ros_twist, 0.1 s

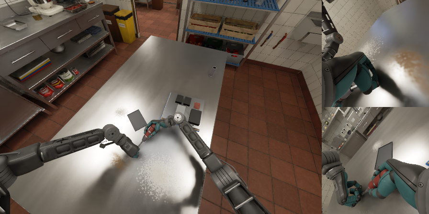R 439 83 809, -72 63 -29, 69 63 -36, 27, tips 15 23 124, 23 64 125, 6 66 126, -10 43 56. L 341 163 760, 9 -11 -99, 66 75 -2, 0, tips 17 -39 106, 19 -52 108, 7 -45 63, -10 -43 56. Base. Head 0 58. Camera 228 0 1477, 52 0 -85, 0 -100 0

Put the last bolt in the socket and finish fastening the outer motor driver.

right_twist: {linear: {x: -0.006, y: 0.008, z: -0.004}, angular: {x: 0.00, y: 0.00, z: 0.00}}
right_gripper: {position: 0.011}
right_thumb: {thumb_x: 0.000, thumb_y: 0.000, thumb_z: 0.000}
right_index: {index_x: 0.000, index_y: 0.000, index_z: 0.000}
right_middle: {middle_x: 0.000, middle_y: 0.000, middle_z: 0.000}
right_ring: {ring_x: 0.000, ring_y: 0.000, ring_z: 0.000}
left_twist: {linear: {x: 0.000, y: 0.000, z: 0.000}, angular: {x: 0.00, y: 0.00, z: 0.00}}
left_gripper: {position: 0.000}
left_thumb: {thumb_x: 0.000, thumb_y: 0.000, thumb_z: 0.000}
left_index: {index_x: 0.000, index_y: 0.000, index_z: 0.000}
left_middle: {middle_x: 0.000, middle_y: 0.000, middle_z: 0.000}
left_ring: {ring_x: 0.000, ring_y: 0.000, ring_z: 0.000}
cmd_vel: {linear: {x: 0.000, y: 0.000}, angular: {z: 0.00}}
head: {pan: 0.00, tilt: 0.00}
